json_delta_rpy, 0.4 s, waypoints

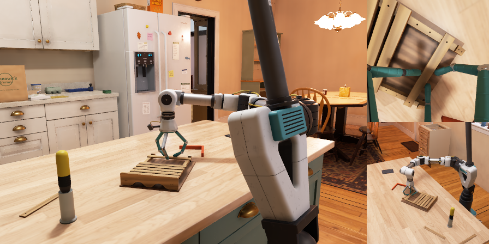R 668 -179 10, 0 0 -100, 51 -86 1, 36, tips 0 -24 168, 21 12 167, -21 12 167. Base. Camera -248 645 446, 69 -69 -20, -71 -71 -1

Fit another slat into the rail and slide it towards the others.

{"arm": {"position": {"x": -0.1, "y": -0.1, "z": 0.0}, "rotation": {"roll": 0.0, "pitch": -0.1, "yaw": 0.5}, "grip": 0.15, "thumb": {"thumb_x": 0.0, "thumb_y": 5.5, "thumb_z": 0.0}, "index": {"index_x": -3.5, "index_y": -2.5, "index_z": 0.0}, "middle": {"middle_x": 3.5, "middle_y": -2.0, "middle_z": 0.0}}, "base": {"forward": 0.0, "left": -0.4, "turn_left": 0.0}}
